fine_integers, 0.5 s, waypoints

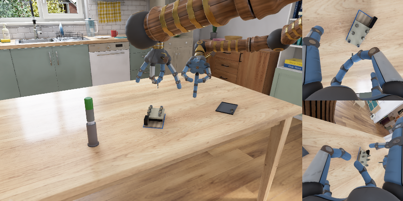R 660 -241 170, -41 75 -52, 88 48 1, 19, tips 0 -20 162, 143 0 160, 0 19 163, -146 0 158. L 767 -63 176, -1 0 -100, -32 95 0, 0, tips 0 9 161, 118 0 176, 0 -10 162, -118 0 176. Base. Camera 19 726 524, 66 -65 -38, -70 -71 0
65970,-24104,16966,-11068,-18893,-6338,1930,0,-1970,16236,14323,8,16012,40,1920,16280,-14579,-1,15764,76696,-6346,17613,5041,-30914,-25,25,0,950,16110,11766,-3,17600,7,-1035,16157,-11767,-16,17605,0,0,0

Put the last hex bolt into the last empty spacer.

60249,-26858,14653,-5741,-24510,-1951,1950,0,-1896,16224,14722,8,15624,40,1899,16198,-14544,-1,15808,78625,-3834,11221,267,-31389,46,0,0,679,15911,11576,-3,17661,-7,-549,15830,-11585,-16,17658,-15,5,4
